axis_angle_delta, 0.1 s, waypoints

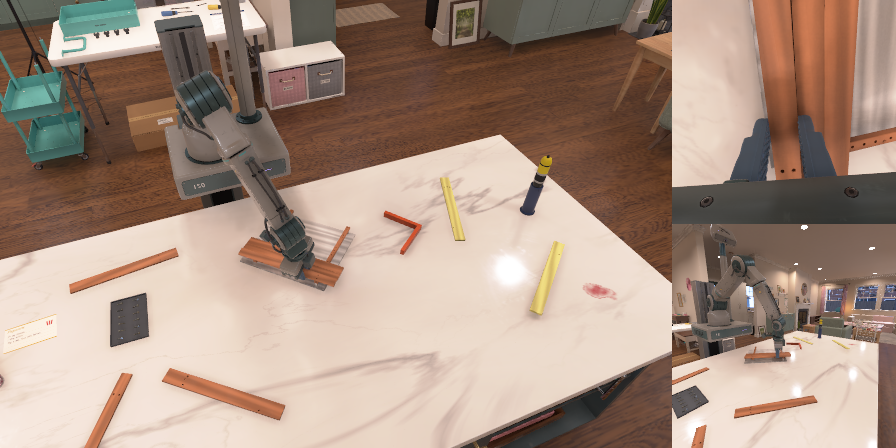R 500 148 50, -19 18 -97, -69 67 26, 23. Base. Camera 1300 -45 1047, -67 24 -70, 36 93 -1

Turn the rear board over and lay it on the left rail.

position: 0.0 0.0 -0.2; rotation: -0.75 -0.66 -0.05 0.8; gripper: 1.8
base: 0.0 0.0 0.0
